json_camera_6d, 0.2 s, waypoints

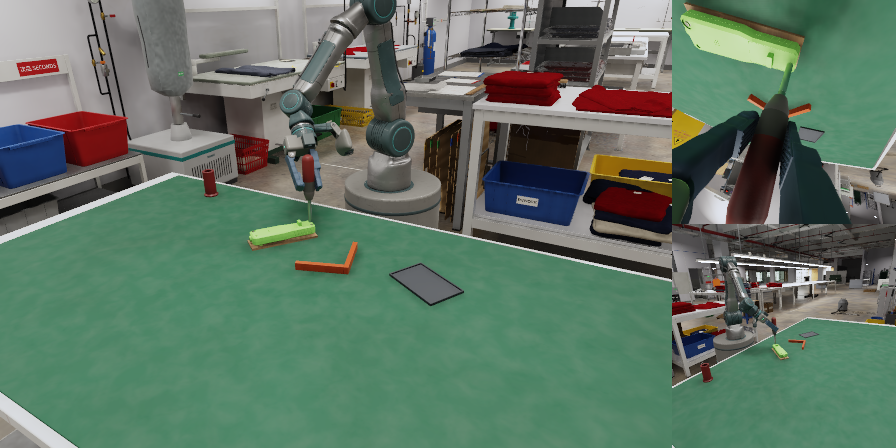R -54 -104 1256, 24 92 -31, 95 -14 29, 32. Base. Camera 588, -2 -90 -43
{"arm": {"position": [-0.054, -0.104, 1.256], "rotation": [-0.226, 0.365, 0.903, 0.945, -0.142, 0.293], "gripper": 0.032}, "base": [0.000, 0.000, 0.000]}

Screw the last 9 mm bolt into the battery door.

{"arm": {"position": [-0.053, -0.097, 1.260], "rotation": [-0.221, 0.365, 0.905, 0.945, -0.151, 0.291], "gripper": 0.020}, "base": [0.000, 0.000, 0.000]}
